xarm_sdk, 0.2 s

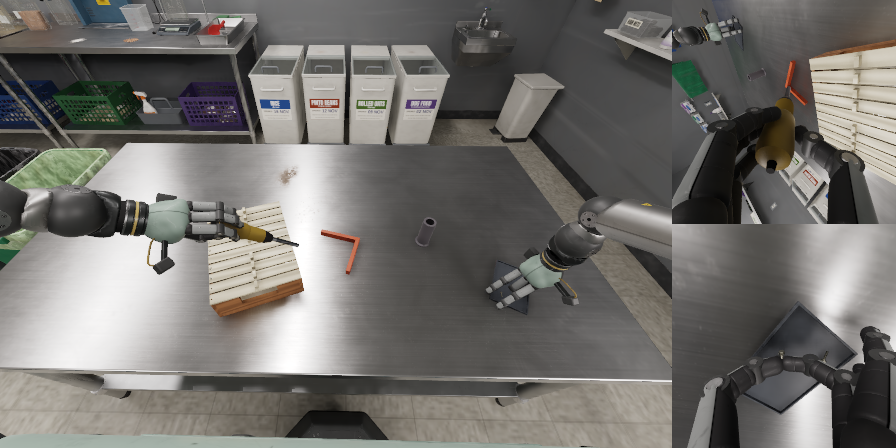R 490 -509 17, 0 0 -100, -27 96 0, 0, tips 0 -9 129, 23 88 140, 0 5 130, -23 88 140. L 483 230 276, 37 -71 -60, 10 67 -73, 30, tips 0 19 144, 23 -12 144, 0 -29 146, -23 -14 145. Base. Camera 132 1 696, 66 1 -75, 2 -100 0
right.set_servo_cartesian([490.4, -508.7, 17.0, 179.9, 0.0, -164.1])
right.set_gripper_position(0)
right.move_thumb(0.0, -9.0, 128.7)
right.move_index(23.0, 88.3, 139.7)
right.move_middle(0.0, 4.8, 130.5)
right.move_ring(-23.0, 88.1, 140.0)
left.set_servo_cartesian([482.7, 230.0, 276.1, -129.5, 18.8, -167.4])
left.set_gripper_position(203)
left.move_thumb(0.0, 18.9, 143.8)
left.move_index(23.0, -12.2, 143.9)
left.move_middle(0.0, -29.0, 146.2)
left.move_ring(-23.0, -14.1, 145.2)
base.move(0.0, 0.0, 0.0)

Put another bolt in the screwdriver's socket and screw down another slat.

right.set_servo_cartesian([494.3, -485.8, 30.1, 178.5, -0.3, -168.1])
right.move_thumb(0.0, -4.0, 125.6)
right.move_index(23.0, 81.5, 143.5)
right.move_middle(0.0, -4.0, 125.2)
right.move_ring(-23.0, 82.0, 143.3)
left.set_servo_cartesian([499.9, 197.7, 282.0, -124.4, 27.2, -175.4])
left.set_gripper_position(99)
left.move_thumb(0.0, -7.2, 131.5)
left.move_index(23.0, -7.2, 142.0)
left.move_middle(0.0, 4.1, 133.1)
left.move_ring(-23.0, -9.6, 143.6)
